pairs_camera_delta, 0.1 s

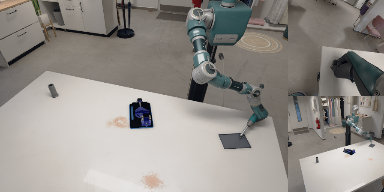R 698 138 1168, 4 58 82, 69 58 -44, 0, tips 34 65 102, 20 40 65, 5 37 68, -9 30 68, -21 28 68. Base. Camera 886, 0 -75 -66

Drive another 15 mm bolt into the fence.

position x=+0 y=+0 z=-4 rotation rx=-0.2 ry=-0.1 rz=+0.1 thumb thumb_x=-1 thumb_y=+2 thumb_z=-1 index index_x=+0 index_y=+6 index_z=-11 middle middle_x=-1 middle_y=+6 middle_z=-13 ring ring_x=-2 ring_y=+12 ring_z=-22 little little_x=-2 little_y=+11 little_z=-23 | base forward=+0 left=+0 turn_left=+0.0
